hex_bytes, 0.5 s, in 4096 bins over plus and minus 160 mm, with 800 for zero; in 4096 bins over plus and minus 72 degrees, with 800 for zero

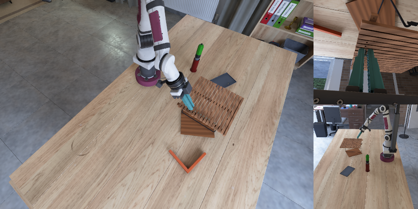R 152 526 295, 51 83 -22, 46 -5 89, 6. Camera 725, 0 87 50, 100 0 0

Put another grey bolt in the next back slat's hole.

81A7FB831800800800FE8
